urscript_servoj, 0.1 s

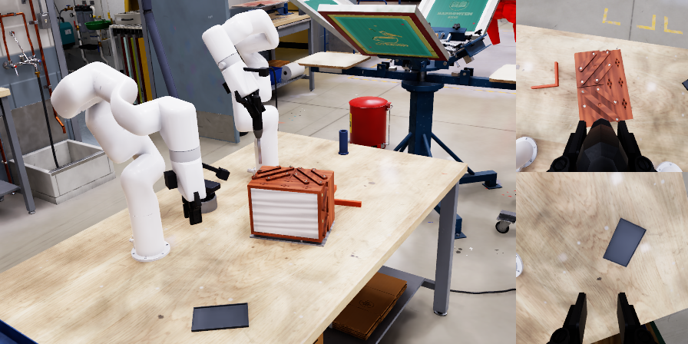R joints 21 -28 -33 129 -16 76 -67, 400 -450 289, 0 0 -100, 88 -47 0, 34. L joints 45 -25 22 114 -20 81 -103, 273 5 423, 49 8 -87, 16 -99 0, 34. Camera 1299 -1315 907, -57 73 -39, 80 59 -7
servoj([0.3721, -0.4918, -0.5810, 2.2478, -0.2720, 1.3235, -1.1706]) # right
rq_move(156) # right
servoj([0.7818, -0.4351, 0.3854, 1.9881, -0.3509, 1.4196, -1.8051]) # left
rq_move(157) # left

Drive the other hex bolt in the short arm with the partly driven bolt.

servoj([0.7855, -0.4426, 0.3881, 2.0146, -0.3498, 1.4024, -1.7940]) # left
rq_move(255) # left
